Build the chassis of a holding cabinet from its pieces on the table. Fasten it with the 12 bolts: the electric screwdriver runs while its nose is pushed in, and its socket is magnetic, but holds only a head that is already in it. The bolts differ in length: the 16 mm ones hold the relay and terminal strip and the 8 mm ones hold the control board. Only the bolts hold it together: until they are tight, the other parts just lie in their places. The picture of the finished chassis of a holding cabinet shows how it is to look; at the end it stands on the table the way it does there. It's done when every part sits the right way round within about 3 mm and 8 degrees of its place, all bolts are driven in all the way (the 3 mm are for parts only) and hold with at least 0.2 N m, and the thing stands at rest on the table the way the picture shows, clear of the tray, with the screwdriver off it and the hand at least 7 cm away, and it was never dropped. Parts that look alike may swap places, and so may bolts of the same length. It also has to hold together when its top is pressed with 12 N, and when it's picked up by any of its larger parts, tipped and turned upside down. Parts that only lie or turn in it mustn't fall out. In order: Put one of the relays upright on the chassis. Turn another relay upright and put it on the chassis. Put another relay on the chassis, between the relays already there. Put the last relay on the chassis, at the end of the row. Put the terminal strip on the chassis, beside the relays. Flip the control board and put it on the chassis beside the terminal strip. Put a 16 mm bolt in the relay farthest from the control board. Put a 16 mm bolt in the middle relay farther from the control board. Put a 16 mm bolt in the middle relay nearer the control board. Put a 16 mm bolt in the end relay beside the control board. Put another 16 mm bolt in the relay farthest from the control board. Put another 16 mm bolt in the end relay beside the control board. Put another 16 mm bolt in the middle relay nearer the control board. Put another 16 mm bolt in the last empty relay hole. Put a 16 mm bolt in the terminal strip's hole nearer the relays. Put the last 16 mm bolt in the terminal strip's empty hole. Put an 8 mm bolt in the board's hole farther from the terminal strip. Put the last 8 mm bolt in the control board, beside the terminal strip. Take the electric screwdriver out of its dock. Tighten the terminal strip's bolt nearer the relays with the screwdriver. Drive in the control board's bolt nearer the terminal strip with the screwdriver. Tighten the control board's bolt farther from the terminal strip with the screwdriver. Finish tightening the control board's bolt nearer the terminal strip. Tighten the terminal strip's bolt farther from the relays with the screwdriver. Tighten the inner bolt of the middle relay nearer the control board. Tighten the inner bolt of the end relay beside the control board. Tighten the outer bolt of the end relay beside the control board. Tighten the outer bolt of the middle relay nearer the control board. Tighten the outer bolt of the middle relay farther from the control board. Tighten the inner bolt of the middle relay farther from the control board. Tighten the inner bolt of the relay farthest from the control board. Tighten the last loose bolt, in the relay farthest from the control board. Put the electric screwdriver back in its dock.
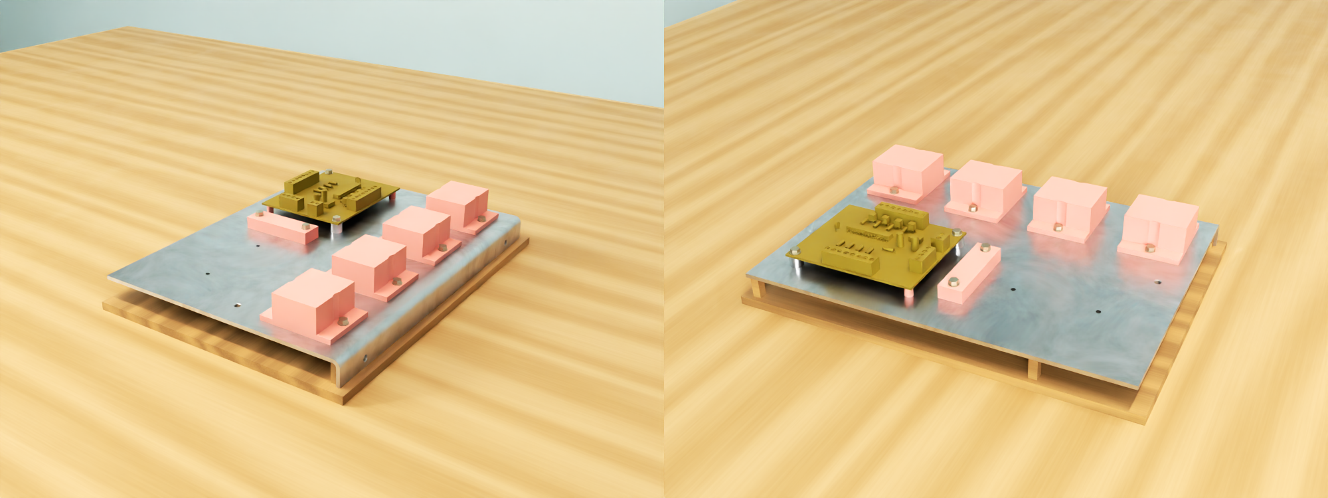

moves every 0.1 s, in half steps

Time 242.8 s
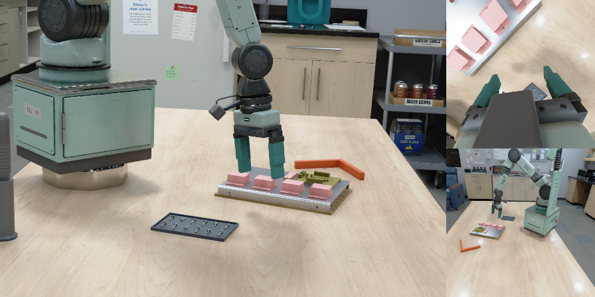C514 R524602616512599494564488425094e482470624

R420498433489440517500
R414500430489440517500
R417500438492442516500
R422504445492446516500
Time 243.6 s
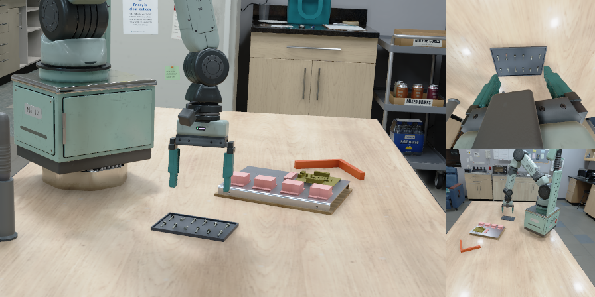C514 R495604595499599486599499487094e471469612

R496502498500498500500
hold
hold
hold
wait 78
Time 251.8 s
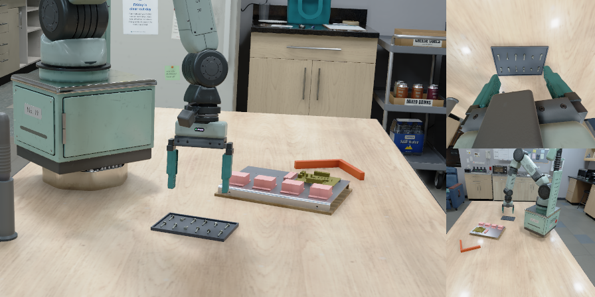C514 R495605595499599486599499487094e471469611

R500494500
R498482499
R498474495501506512500
R496474491505514530500
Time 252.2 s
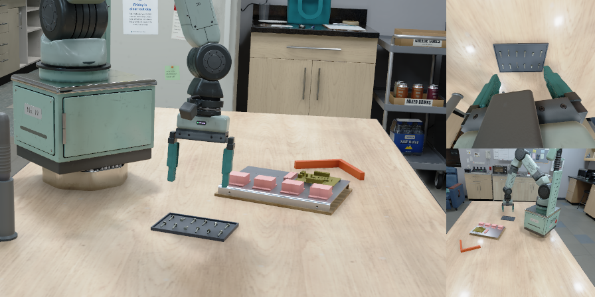C514 R495600594492599487599506484094e467468610

R492482489520518541460
R491492491540520540460
R490498493557520529460
R491504491567518509460
